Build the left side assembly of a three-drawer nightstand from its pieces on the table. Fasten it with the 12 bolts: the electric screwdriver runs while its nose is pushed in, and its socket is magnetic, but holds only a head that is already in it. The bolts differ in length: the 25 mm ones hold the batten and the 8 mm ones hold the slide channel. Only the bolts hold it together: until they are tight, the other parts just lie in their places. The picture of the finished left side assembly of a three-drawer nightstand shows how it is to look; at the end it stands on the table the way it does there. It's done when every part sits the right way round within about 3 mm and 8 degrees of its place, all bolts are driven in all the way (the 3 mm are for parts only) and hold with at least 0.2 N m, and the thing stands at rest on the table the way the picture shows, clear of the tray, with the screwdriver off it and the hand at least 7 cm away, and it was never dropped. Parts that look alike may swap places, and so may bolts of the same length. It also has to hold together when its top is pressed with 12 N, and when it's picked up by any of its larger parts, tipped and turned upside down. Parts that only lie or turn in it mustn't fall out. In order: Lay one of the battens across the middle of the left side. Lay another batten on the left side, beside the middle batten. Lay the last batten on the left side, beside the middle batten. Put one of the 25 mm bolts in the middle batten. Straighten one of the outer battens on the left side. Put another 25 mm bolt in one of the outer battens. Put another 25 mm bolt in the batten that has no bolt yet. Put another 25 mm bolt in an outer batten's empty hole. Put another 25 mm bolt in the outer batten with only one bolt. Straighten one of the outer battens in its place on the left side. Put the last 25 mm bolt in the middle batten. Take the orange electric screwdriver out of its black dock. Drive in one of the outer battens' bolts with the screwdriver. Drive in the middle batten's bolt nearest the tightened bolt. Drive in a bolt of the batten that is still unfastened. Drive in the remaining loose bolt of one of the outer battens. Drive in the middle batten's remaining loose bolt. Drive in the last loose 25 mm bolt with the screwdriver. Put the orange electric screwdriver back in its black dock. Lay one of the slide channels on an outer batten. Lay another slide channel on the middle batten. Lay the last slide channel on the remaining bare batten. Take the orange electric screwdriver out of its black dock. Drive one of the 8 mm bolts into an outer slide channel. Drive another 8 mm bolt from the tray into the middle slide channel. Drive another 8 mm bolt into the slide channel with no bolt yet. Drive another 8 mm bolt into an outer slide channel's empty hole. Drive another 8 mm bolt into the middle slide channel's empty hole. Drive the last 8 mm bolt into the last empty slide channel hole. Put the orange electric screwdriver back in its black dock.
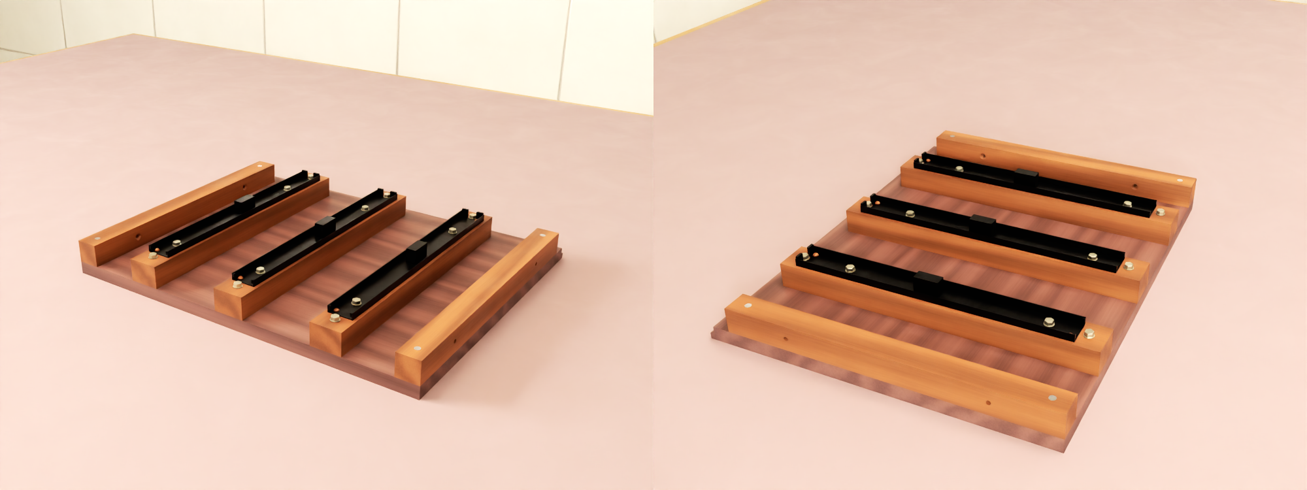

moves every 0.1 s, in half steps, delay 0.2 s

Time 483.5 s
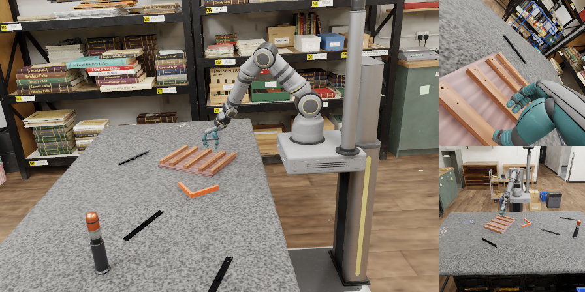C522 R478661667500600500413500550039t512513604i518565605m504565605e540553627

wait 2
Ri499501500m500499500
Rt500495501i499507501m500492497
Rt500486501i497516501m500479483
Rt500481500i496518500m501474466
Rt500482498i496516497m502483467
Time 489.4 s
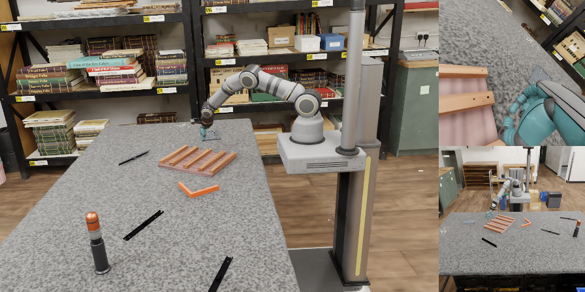C522 R466670705492599488486511598003t515528591i515550592m505537561e526578644

hold
B500497500
B498489500
B495476500
B493462499
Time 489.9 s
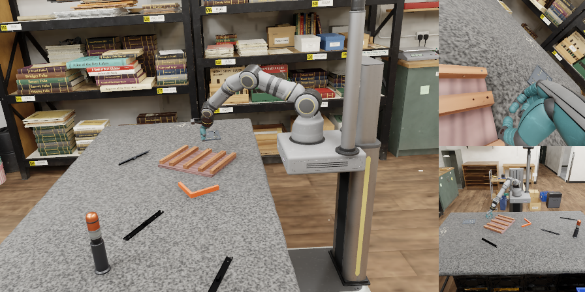C522 R466670706492599488486510598002t515528591i515550592m505536562e526578644

B492450499
B490443499
B489438499
B489437499
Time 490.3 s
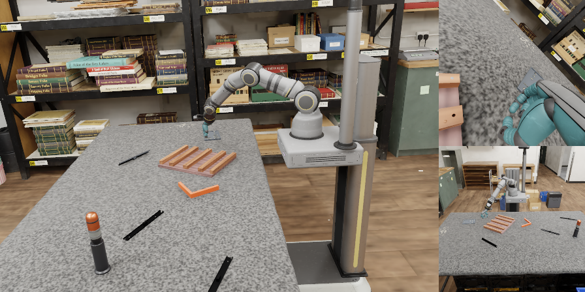C522 R469670723492599488486510598002t515528591i515550592m505536562e529578659

B489439499
B490446499
B492455499
B494466499
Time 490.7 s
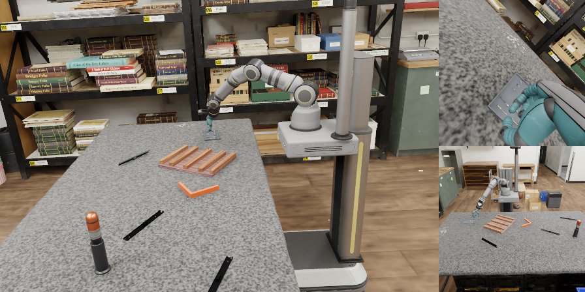C522 R475670749492599488486511598002t515528591i515550592m505536562e534578684

B496479500
hold
hold
hold
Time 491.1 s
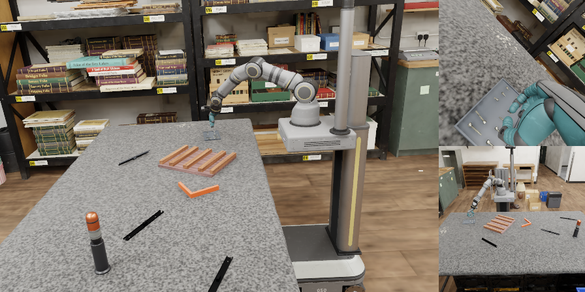C522 R477670762492599488486511598002t515528591i515550592m505536562e537578699

hold
hold
hold
hold
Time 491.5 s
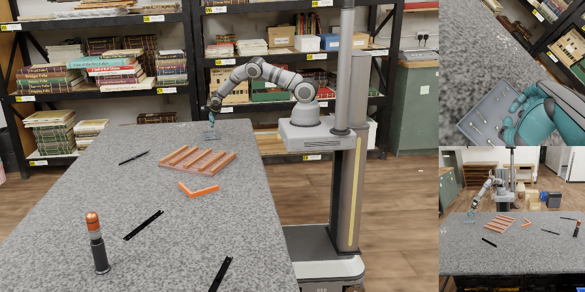C522 R477670761492599488486511598002t515528591i515550592m505536562e537578700

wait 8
R500502500
R500506500
R500516500
R498530498
R498544498
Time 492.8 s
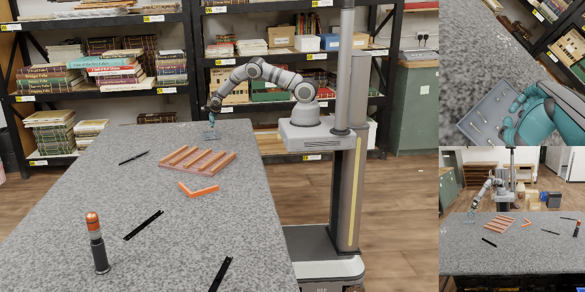C522 R477671761492599488486511598002t515528591i515550592m505536562e537578700

R496552498
R496552498
R496542498
R498530498
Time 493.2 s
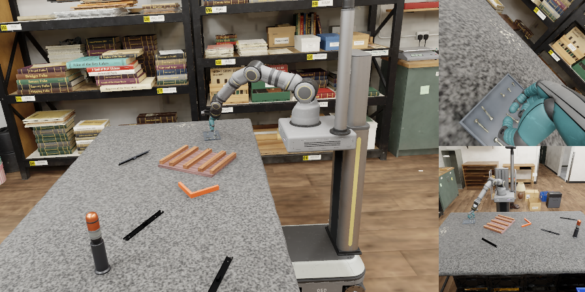C522 R477677761492599488486511598002t515528591i515550592m505536562e535582700

hold
hold
hold
hold
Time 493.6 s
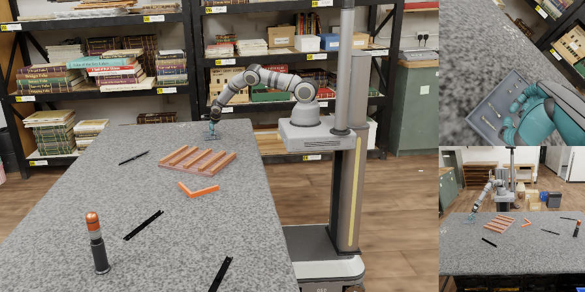C522 R476682761492599488486511598002t515528591i515550592m505536562e534586700

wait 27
R498500500
hold
R496502498
R492502499
R490504497
R488504497500502502500
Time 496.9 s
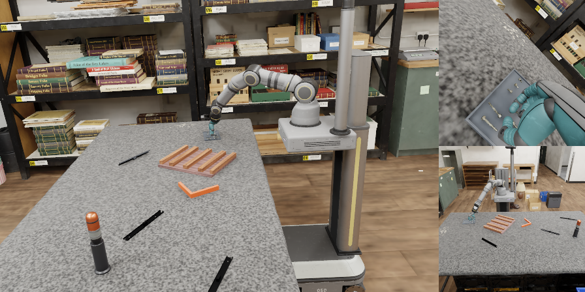C522 R476682761492599488486511598002t515528591i515550592m505536562e534587700

R488506497
R488506497
R488504497500502500500
R490506497
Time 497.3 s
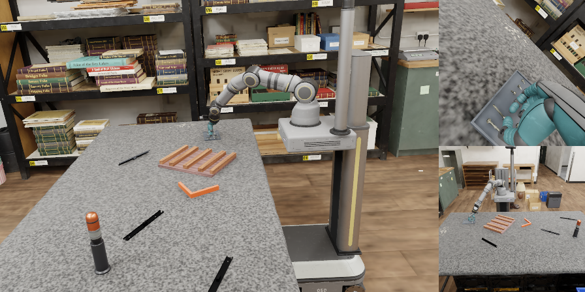C522 R474683760491599488487510599002t515528591i515550592m505536562e533588700

R492508499
R496510498
R498510500
R498508500
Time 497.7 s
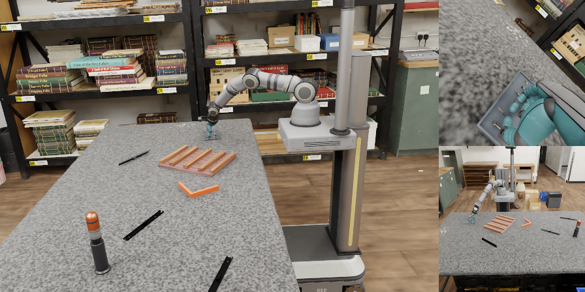C522 R472684760491599488488511599002t515528591i515550592m505536562e533591700

R500508500
R500506500
R500506502
R500506500
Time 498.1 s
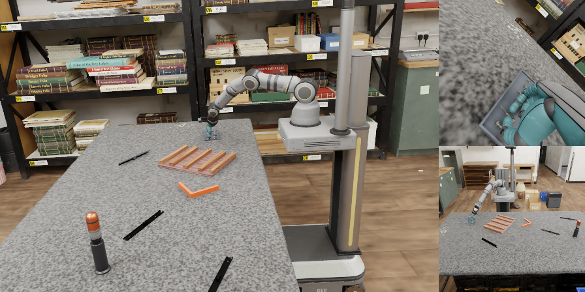C522 R472686760491599488488511599002t515528591i515550592m505536562e532592700

R500506500
R500500500
hold
hold
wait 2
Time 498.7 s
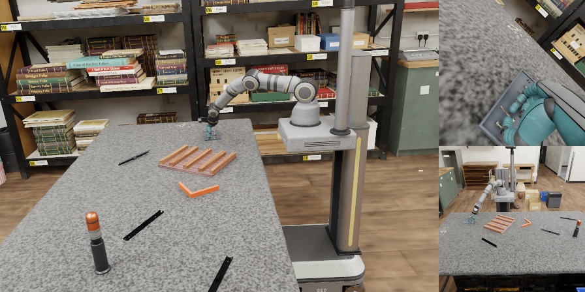C522 R472686760491599488488510599002t515528591i515550591m505536562e532593700

Ri499502501
hold
Rt500502500i500500501
Rt500503499i500499500m500500499
Ri500498500m500500498
Rt500502499i500498499m500500497
Rt500499500i500500501m500500501
R500500498i500500501
hold
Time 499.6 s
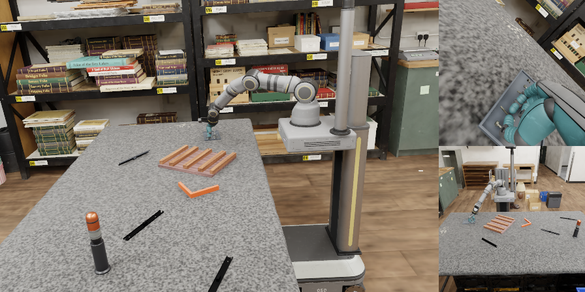C522 R472686760491599488488510599000t515531590i515548591m505536560e532593700

Ri500501501
hold
R500502500
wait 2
Rt500504500i500496500
Rt500505500i500495500
hold
R500500500t500504500i500497500
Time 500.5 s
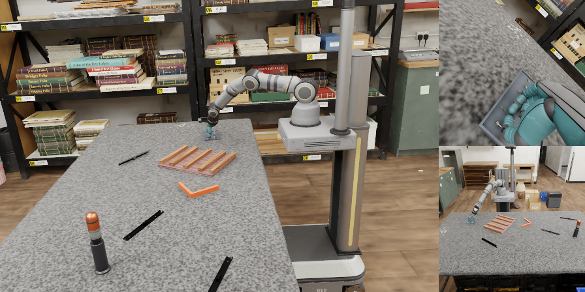C522 R472686760491599488488510599000t515532590i516547592m505536562e532592700

Rt500501499i500499499m500500499
Rm500500498
R500502500i500498499m500500498
Rm500500498
Rm500500498
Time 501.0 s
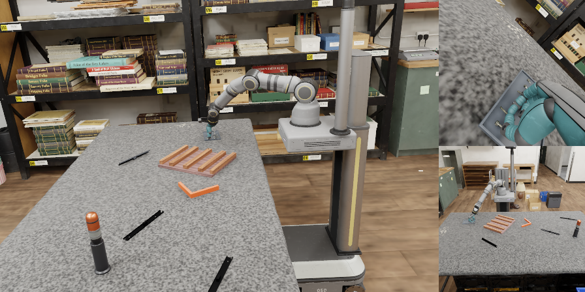C522 R472686760491599488488510599000t515534590i516545591m505536561e532592700

hold
hold
Rm500500499
hold
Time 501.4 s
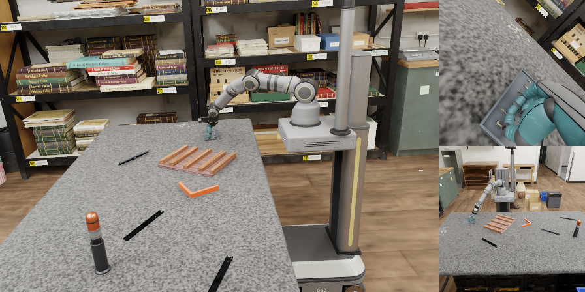C522 R472686760491599488488511599000t515533590i516544591m505536559e532593700

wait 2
Re495504489
R500498500
R500496500
R500492500
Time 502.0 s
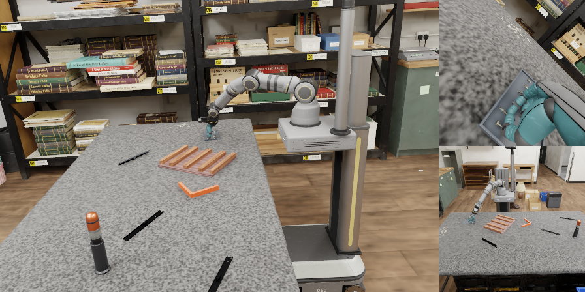C522 R472686760491599488488511599000t515533590i516544591m505536558e532593700

R500486500t500502499i500499499
R500484500
R500482500
R502486502
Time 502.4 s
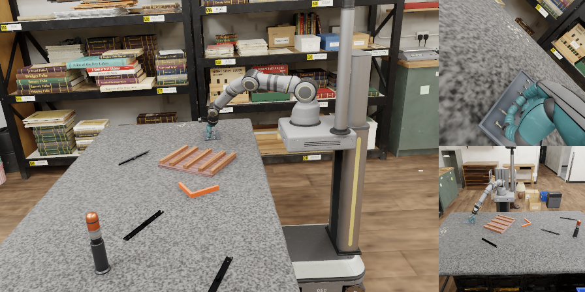C522 R472685760491599488488511599000t515533590i516544591m505536558e532592699

hold
hold
R500498500
hold
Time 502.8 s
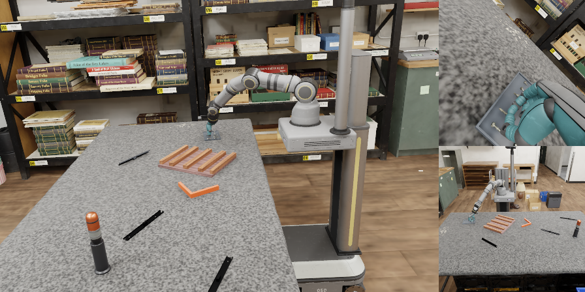C522 R472683760491599488488511599000t515534590i516544591m505536558e532590699

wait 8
Rt501501500
hold
hold
hold
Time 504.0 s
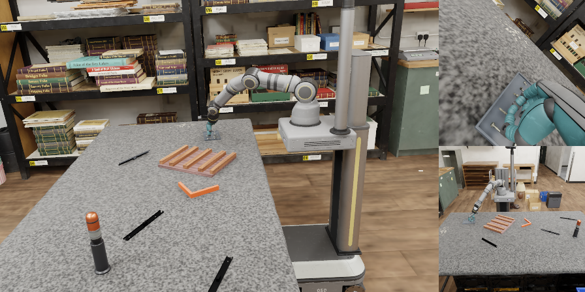C522 R472683760491599488488511599000t515534590i516544591m505536558e532590699

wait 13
R500498500
R498492500
R498480500
R498462498
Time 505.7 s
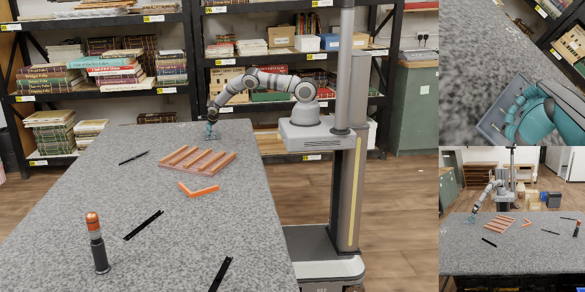C522 R472683760491599488488511599000t515534590i516544591m505536558e532590699

R501444490502498498500
R505436477503496492500
R509436459504490483500
R517450436507486475500
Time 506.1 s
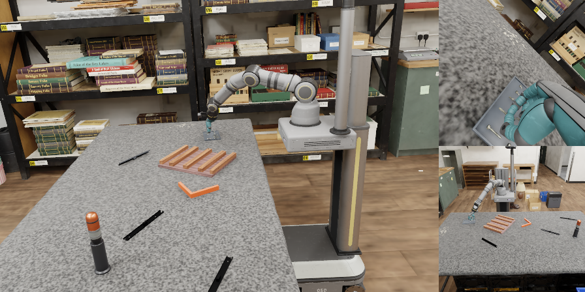C522 R472677760492599489487510599000t515534590i516544591m505536558e533587698

R522466415508480467500
R527482402512478462500
R528490398513476460500t499501499
R528494396515474460500
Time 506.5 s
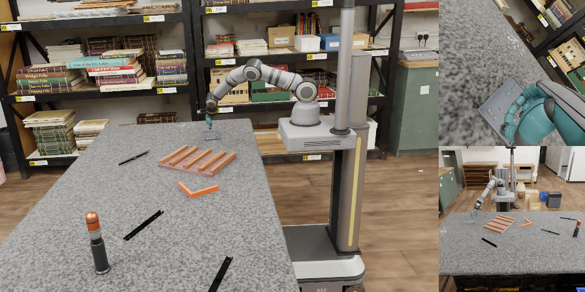C522 R475669750505600492481508598000t515534590i516544591m505536558e533579690

R528496394517474460500
R528498392519474459500
R527500390519474459500t500501500
R528502392522474461500
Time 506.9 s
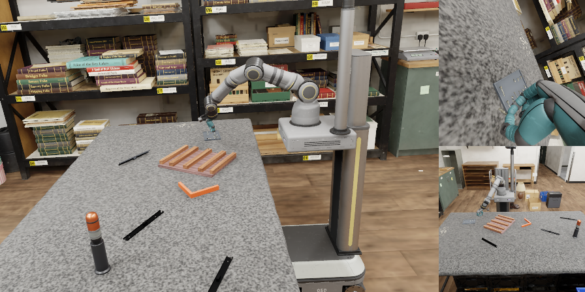C522 R480668734527596503469506595000t514533590i516544591m505536558e533575677

R528502392522472461500
R528500392522472463500
R528500392524472463500
R530500392524474465500
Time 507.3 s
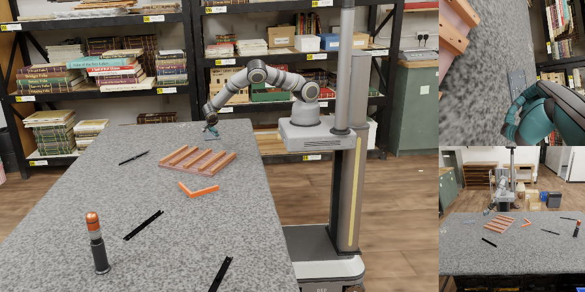C522 R485668717544588519456503590000t514534590i516544591m505536558e534576664

R528502396526474467500
R527502404525476471500
R523502419521480475500
R519500439516484482500
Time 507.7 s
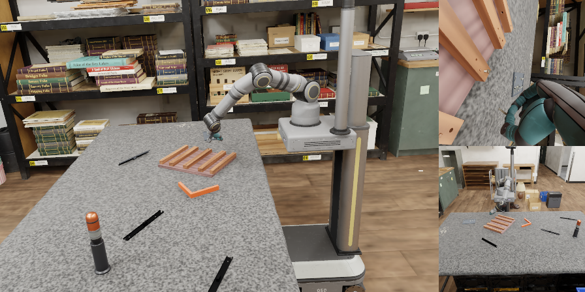C522 R489668700555574538443500582000t514534590i516544591m505536558e537578651

R512500460511490487500
R508500479
hold
hold
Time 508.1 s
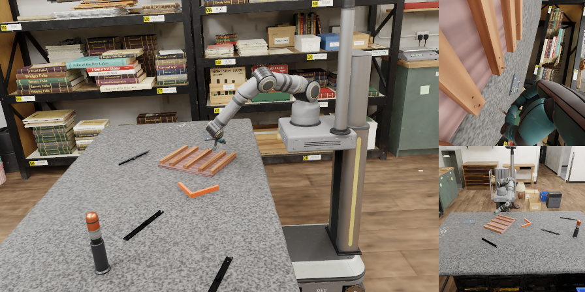C522 R492668691559565549437499577000t514534590i516544591m505536558e539581644

hold
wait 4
Rt501501499
hold
Rt501501500
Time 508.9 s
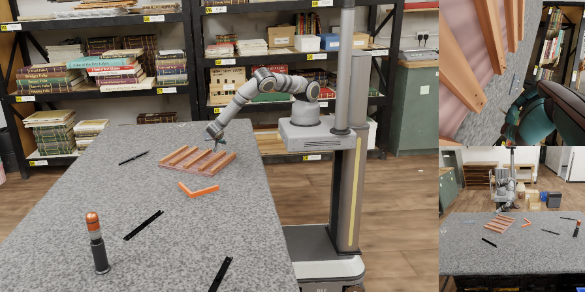C522 R493668690559564549436500577000t514534590i516544591m505536558e539582643

hold
hold
hold
hold
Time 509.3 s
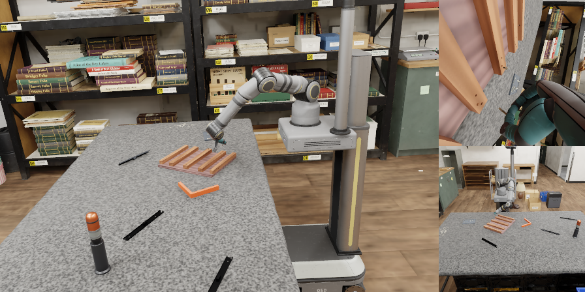C522 R493668690559564549436500577000t515534590i516544591m505536558e539582643

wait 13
R500502502
R500506502t499501499
R502512504
R502518504
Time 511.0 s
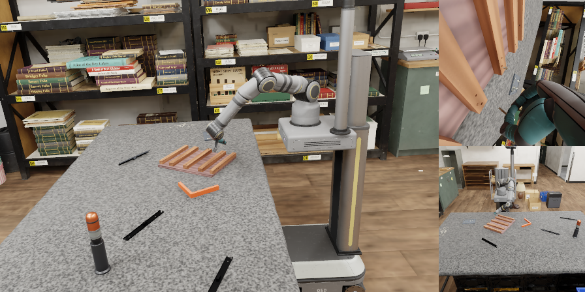C522 R493668690559564549436500577000t515534590i516544591m505536558e539582643

R503522506
R503524506t500501500
R502520504
R502514502
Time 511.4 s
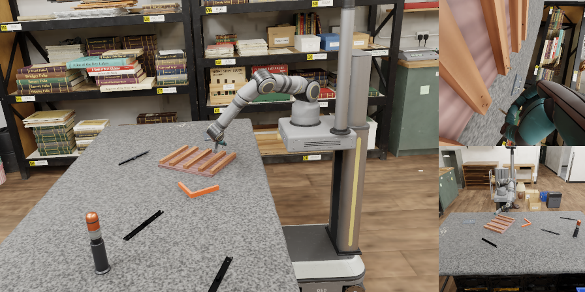C522 R493671691559564549436500577000t515534590i516544591m505536558e539583643

hold
hold
hold
R500500502
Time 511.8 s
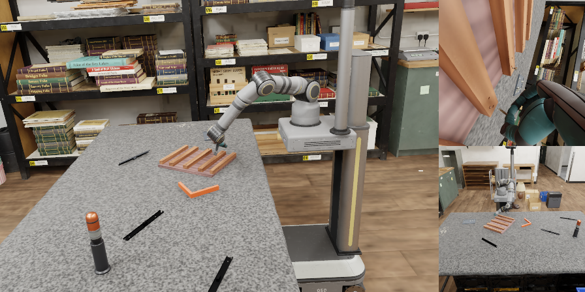C522 R493673691559564549436500577000t515534590i516544591m505536558e538585643

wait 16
Rt501501499
hold
hold
hold
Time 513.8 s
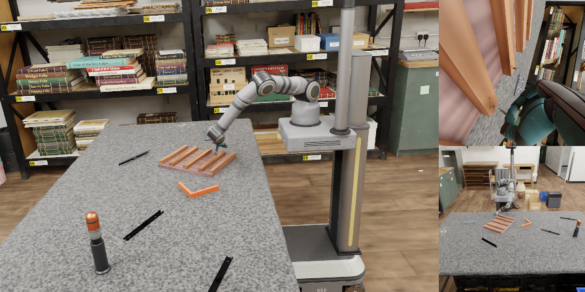C522 R493673691559564549436500577000t515534590i516544591m505536558e538585643

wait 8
Rt500501500
R500502502
R500504500
R500508500
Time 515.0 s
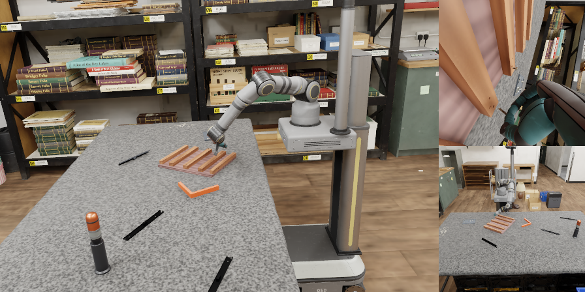C522 R493673691559564549436500577000t515534590i516544591m505536558e538585643

R500508500
R500508500
hold
R500504500
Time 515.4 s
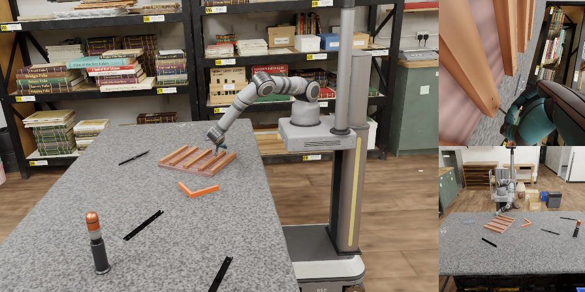C522 R493674691559564549436500577000t515534590i516544591m505536558e538586643

R500504502
hold
hold
hold
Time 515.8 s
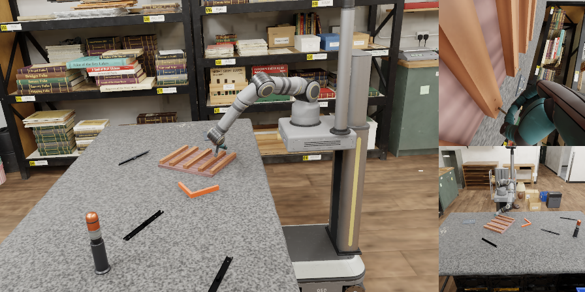C522 R493675691559564549436500577000t515534590i516544591m505536558e538587643

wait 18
R500502500
hold
R498504500t499501499
R498502500
R498502498
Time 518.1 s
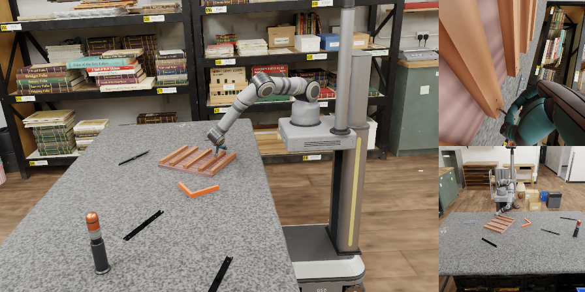C522 R493676691559564549436500577000t515534590i516544591m505536558e538587643

R498500498
R496500498
hold
hold
